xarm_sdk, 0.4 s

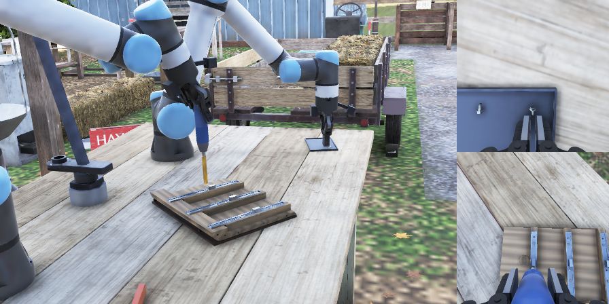R 331 56 244, 25 34 -91, 81 -59 0, 32. L 566 587 37, 0 -1 -100, 30 -95 1, 5. Camera 804 -1100 524, -32 90 -30, 95 32 -5
right.set_servo_cartesian([330.6, 55.9, 243.7, 179.9, -24.8, 53.9])
right.set_gripper_position(316)
left.set_servo_cartesian([565.8, 586.6, 37.3, 179.7, 0.3, 17.6])
left.set_gripper_position(52)

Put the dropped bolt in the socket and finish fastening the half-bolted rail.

right.set_servo_cartesian([330.5, 55.8, 244.6, 179.9, -24.8, 53.9])
right.set_gripper_position(0)
left.set_servo_cartesian([566.2, 586.1, 31.4, 179.7, 0.2, 17.6])
left.set_gripper_position(76)
